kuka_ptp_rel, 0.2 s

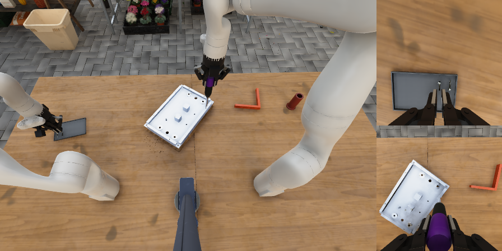R joints 31 18 -2 96 1 65 -33, 419 -101 251, 2 1 -100, 0 -100 -1, 31. L joints -87 58 -69 116 65 60 148, 328 602 53, 0 -1 -100, -28 96 -1, 8. Camera -94 -2 808, 49 -1 -87, -2 -100 0

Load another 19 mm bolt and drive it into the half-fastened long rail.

R: GRIP(0.5)
L: PTP_REL {A1 0.29, A2 0.54, A3 0.80, A4 0.25, A5 1.13, A6 -0.69, A7 -0.50}
L: GRIP(9.0)
